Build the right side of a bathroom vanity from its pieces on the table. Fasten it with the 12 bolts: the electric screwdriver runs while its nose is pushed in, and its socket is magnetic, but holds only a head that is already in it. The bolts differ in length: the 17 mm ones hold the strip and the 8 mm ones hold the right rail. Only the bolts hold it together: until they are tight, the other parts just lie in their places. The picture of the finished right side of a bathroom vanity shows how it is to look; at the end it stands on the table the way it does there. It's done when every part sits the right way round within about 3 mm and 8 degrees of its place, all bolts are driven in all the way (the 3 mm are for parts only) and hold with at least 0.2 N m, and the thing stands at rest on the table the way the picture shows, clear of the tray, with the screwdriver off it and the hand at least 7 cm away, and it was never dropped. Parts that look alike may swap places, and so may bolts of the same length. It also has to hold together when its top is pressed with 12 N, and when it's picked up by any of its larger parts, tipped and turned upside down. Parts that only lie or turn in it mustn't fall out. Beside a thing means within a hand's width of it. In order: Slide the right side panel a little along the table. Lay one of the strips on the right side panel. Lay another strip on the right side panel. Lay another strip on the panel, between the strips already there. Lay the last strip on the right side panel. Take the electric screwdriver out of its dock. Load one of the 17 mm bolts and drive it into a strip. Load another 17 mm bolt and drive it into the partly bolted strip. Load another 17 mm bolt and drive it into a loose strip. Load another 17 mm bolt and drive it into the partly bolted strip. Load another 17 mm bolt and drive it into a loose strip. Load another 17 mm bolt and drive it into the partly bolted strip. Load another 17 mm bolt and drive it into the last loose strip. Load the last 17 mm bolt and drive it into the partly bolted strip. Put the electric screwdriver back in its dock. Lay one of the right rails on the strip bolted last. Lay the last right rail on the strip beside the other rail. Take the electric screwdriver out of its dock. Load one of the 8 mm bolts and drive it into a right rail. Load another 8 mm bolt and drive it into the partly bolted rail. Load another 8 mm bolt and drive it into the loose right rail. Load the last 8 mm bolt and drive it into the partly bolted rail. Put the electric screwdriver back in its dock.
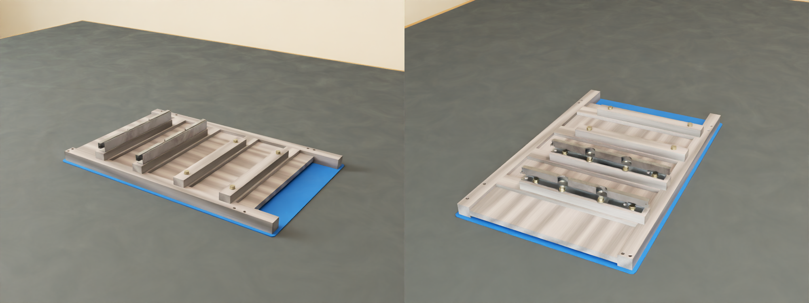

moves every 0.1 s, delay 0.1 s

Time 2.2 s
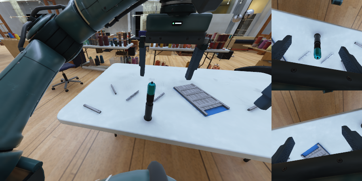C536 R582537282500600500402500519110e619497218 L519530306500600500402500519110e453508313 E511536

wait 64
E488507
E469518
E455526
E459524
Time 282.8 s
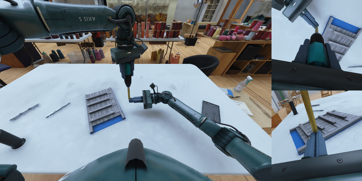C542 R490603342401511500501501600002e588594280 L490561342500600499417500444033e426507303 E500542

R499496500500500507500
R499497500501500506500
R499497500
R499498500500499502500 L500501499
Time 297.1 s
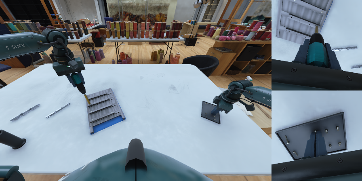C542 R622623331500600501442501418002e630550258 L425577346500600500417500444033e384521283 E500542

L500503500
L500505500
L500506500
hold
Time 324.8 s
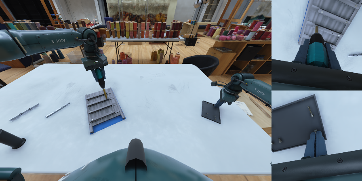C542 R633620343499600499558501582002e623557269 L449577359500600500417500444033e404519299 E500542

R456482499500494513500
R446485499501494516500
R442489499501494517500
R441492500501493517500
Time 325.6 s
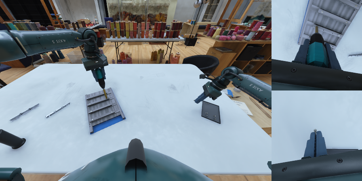C542 R592609343460592500539518590002e623558269 L449577359500600500417500444033e404519299 E500542

R442496500504494517500
R441496500504494518500
R443496499504495517500
R442496500505495517500
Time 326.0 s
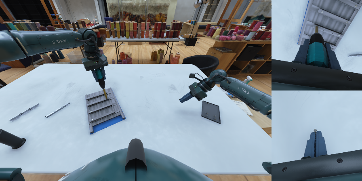C542 R566607343438579500526521594002e621564271 L449578359500600500417500444033e404519299 E500542

R442496499505495517500
R443497499505496517500e487517508
R444497499506496517500 Le500499499
R444497500506496517500 L500504500
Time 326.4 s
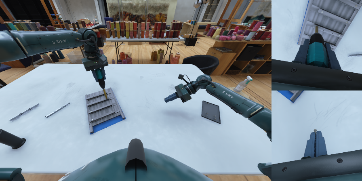C542 R542605342421561499514519597002e615571274 L449578359500600500417500444033e404519299 E500542

R443496499506497517500
R443496499506497517500
R443497499507497517500 L500504499
R443497499507498517500
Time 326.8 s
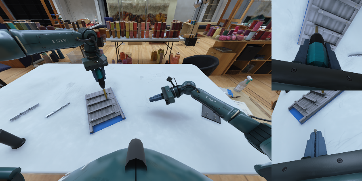C542 R518603342409541500505512599002e606581277 L449577359500600500417499444033e404518299 E500542

R444497500507499516500
R452498500506499514500 L499504500
R464499500504500511500 L500505500
R478500499503500507500
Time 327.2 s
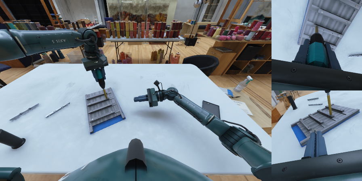C542 R495602342402519500500503600002e592592280 L449577359500600500417500444033e404518299 E500542

hold
R499501500500500501500
hold
hold
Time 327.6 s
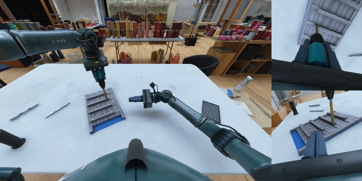C542 R490602342401512500500500600002e587595280 L449578359499600500417500444033e404519299 E500542

L500505499
hold
hold
L500504500
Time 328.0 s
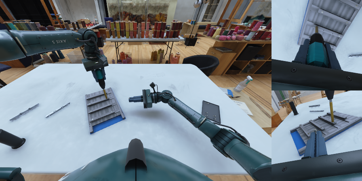C542 R490602342401512500500500600002e587595280 L449578359499600500417500444033e404519299 E500542

hold
hold
L500503500
L500501500
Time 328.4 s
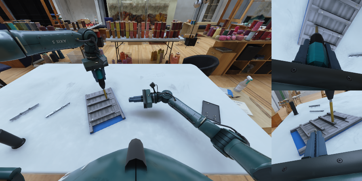C542 R490602342401512500500500600002e587595280 L449578359500600500417500444033e404519299 E500542

L500499499
L500498499500498500500
L500498500500496500500
L499497500
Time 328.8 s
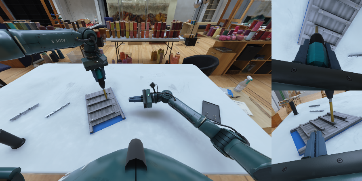C542 R490602342401512500500500600002e587595280 L449577358500600500418500442033e404518299 E500542

L500495500
L500494500
L500493500
hold
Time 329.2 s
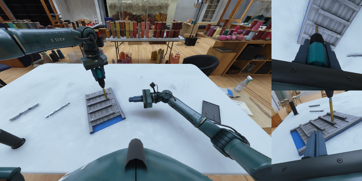C542 R490602342401512500500500600002e587595280 L449576358500600500419500441033e404518299 E500542

R500500500
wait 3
L500498500
L500493500
L501486499
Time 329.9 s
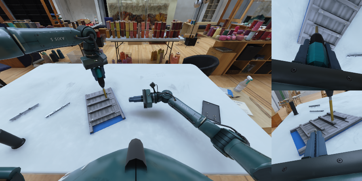C542 R490602342401512500500500600002e587595280 L449575358500600500419500441033e404518299 E500542

L505477498
L510470496
L521465492
L530463488500501500500e516480500
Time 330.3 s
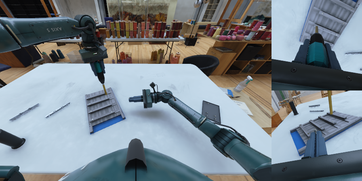C542 R490602342401512500500500600002e587595280 L454564357500600500419500441033e407513298 E500542

L538466484
L542472483500501500500
L544479482
L547483481500501499500e526486503
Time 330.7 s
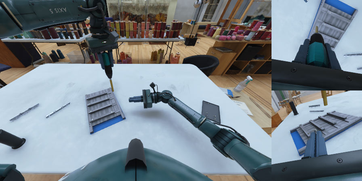C542 R490602342401512500500500600002e587595280 L468553351500600500418500442033e413507299 E500542

L548492480500502500500
L545500481500502500500
L532510487
L518516493
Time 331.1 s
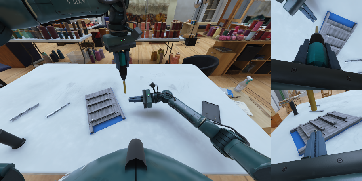C542 R490602342401512500500500600002e587595280 L487551343499600500417500444033e424503300 E500542

L506513498
L501506500
hold
hold
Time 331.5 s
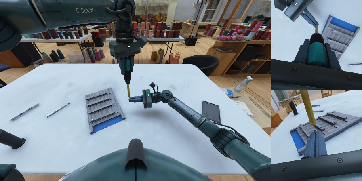C542 R490602342401512500500500600002e587595280 L490556342500600500417500444033e427505302 E500542

hold
L500499500
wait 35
L501502500
L501505499
L501506499
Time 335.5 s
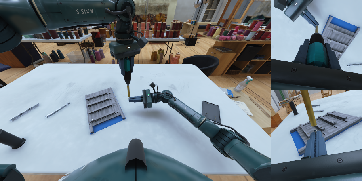C542 R490602342401512500500500600002e587595280 L490557342500600500417500444033e427505302 E500542

R500499500 L500505500
L500504500
L500504500
R500500500500500501500 L501506500
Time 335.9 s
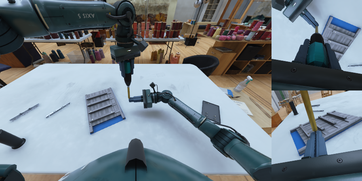C542 R490602342401512500500501600002e587595280 L490559342500600500417500444033e426506302 E500542

R499499500500500502500 L500509500
R499497500500500505500
R499495500501500507500 L500504500
R499495500501500507500
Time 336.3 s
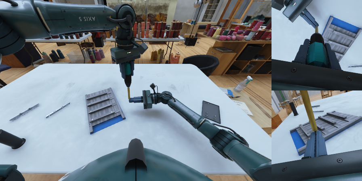C542 R490603342400509500500501600002e586596279 L490561342500600500417500444033e426507303 E500542

R499496500500500506500
R499497500500500505500
hold
L500501499
